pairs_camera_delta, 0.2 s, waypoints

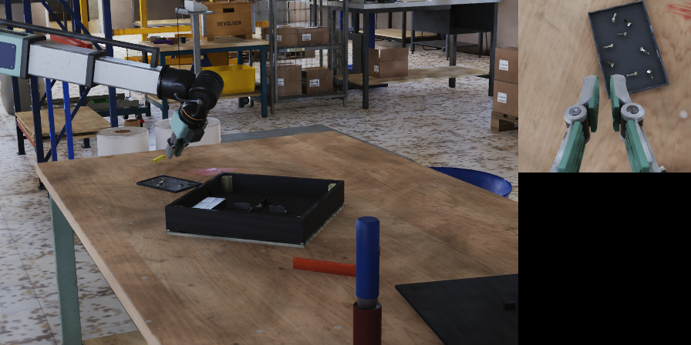R -211 -55 2138, -39 59 71, 79 -18 59, 10. Base. Camera 583, -2 -97 -25

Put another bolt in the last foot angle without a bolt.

position x=-29 y=-4 z=+53 rotation rx=+9.7 ry=+5.4 rz=+8.1
